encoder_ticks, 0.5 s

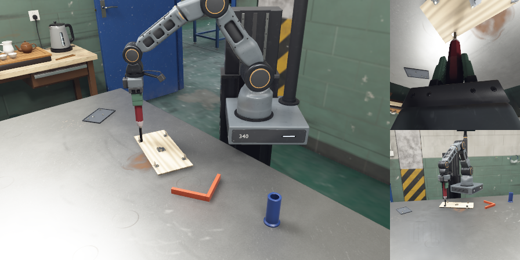R joints 84 26 100 0 54 -2, 106 -459 956, 0 0 -100, 99 14 0, 28. Torso joints 480. Base. Camera 1337 -185 1477, -88 -4 -47, -3 100 -2
3007,2340,3187,2053,2662,2021,28,480,0,0,2048

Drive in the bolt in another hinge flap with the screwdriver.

3005,2348,3194,2047,2649,2027,0,480,0,0,2048
